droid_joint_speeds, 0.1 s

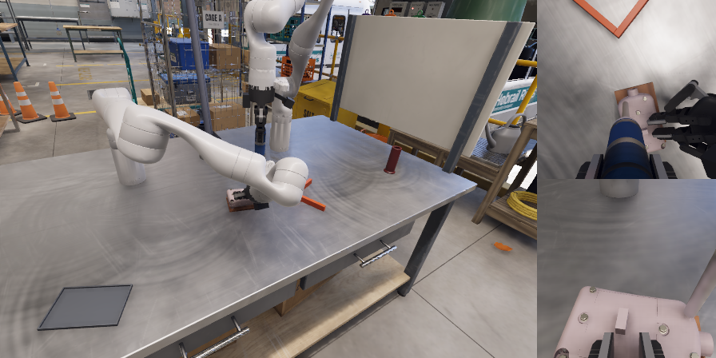R joints 4 85 -66 52 26 102 122, 419 -35 61, -78 10 -61, 13 99 1, 19. L joints 11 30 -51 92 24 70 54, 378 25 242, 1 0 -100, 87 -50 1, 33. Camera 1053 -381 554, -71 47 -52, 52 85 6

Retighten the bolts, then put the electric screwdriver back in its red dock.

[0.00, 0.00, 0.00, 0.00, 0.00, 0.00, 0.00, 0.78, -0.02, 0.00, 0.00, 0.01, 0.00, -0.01, 0.02, 0.77]
